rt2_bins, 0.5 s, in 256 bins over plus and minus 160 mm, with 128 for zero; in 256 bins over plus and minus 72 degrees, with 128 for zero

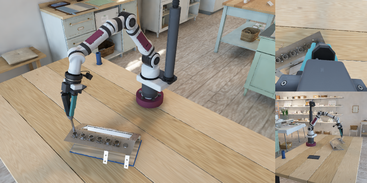R 525 -13 236, 34 0 -94, -2 -100 -1, 28. Camera 838 678 850, -59 -55 -59, -68 73 0

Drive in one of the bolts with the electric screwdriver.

0 128 129 124 128 128 128 255
